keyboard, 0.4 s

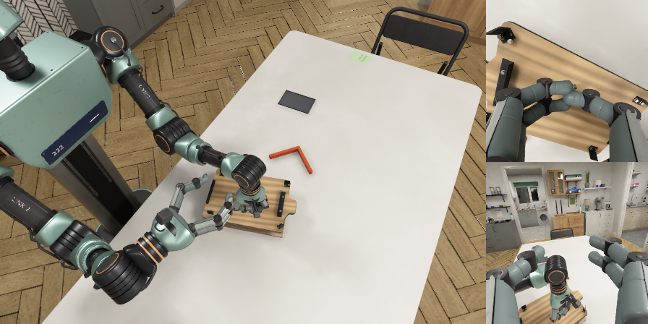R -88 581 318, 69 1 73, 73 2 -69, 56, tips 0 -37 146, 12 36 147, -12 36 147. L -22 958 452, -1 100 0, -98 -1 -18, 0, tips 0 4 128, 12 -2 129, -12 -3 129. Base. Camera 1088, -4 83 56, 100 5 0

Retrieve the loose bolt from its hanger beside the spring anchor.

R> d1 w2 L> d1 w1 B -1 -7 0.0
